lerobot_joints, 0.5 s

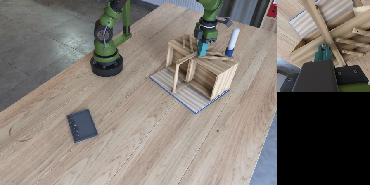R joints -40 28 -33 83 -10 87 106, 440 134 954, 0 0 -100, -81 58 1, 6. Camera 708 -728 1533, -41 59 -69, 82 57 1
{"j1.pos": -39.7, "j2.pos": 28.4, "j3.pos": -32.6, "j4.pos": 83.3, "j5.pos": -9.6, "j6.pos": 86.7, "j7.pos": 105.8, "grip.pos": 7}

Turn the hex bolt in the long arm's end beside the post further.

{"j1.pos": -39.7, "j2.pos": 28.3, "j3.pos": -32.6, "j4.pos": 83.1, "j5.pos": -9.7, "j6.pos": 86.9, "j7.pos": 105.7, "grip.pos": 21}
